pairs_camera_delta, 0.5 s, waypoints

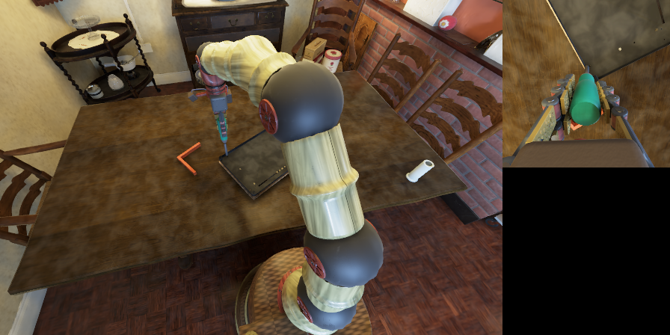R -113 -155 806, 1 56 83, 24 80 -55, 34. Base. Camera 1536, 0 -57 -82

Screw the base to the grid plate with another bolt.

position x=+0 y=+4 z=+5 rotation rx=-0.4 ry=-0.3 rz=-0.7 grip=-34 | base forward=+0 left=+0 turn_left=+0.0
